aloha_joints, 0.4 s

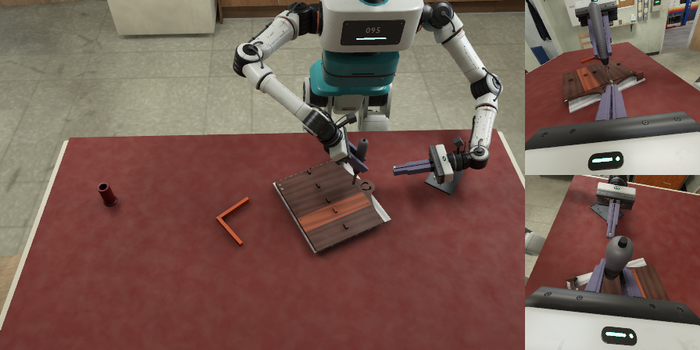R joints 96 37 -106 85 -49 52 121, 521 -48 142, -1 65 -76, 100 0 -1, 31. L joints 42 40 -52 72 -46 67 -93, 505 80 83, 0 -97 -24, -100 0 0, 2. Torso joints 311. Base. Camera 1405 -359 1235, -61 -1 -79, 0 100 -2
[0.732, 0.693, -0.901, 1.255, -0.806, 1.163, -1.620, 0.02, 1.681, 0.654, -1.853, 1.487, -0.857, 0.912, 2.114, 0.24, 0.311, 0.000, 0.000, 0.000]

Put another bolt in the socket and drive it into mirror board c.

[0.734, 0.691, -0.902, 1.251, -0.807, 1.165, -1.620, 0.03, 1.671, 0.655, -1.855, 1.488, -0.861, 0.902, 2.106, 0.00, 0.311, 0.000, 0.000, 0.000]
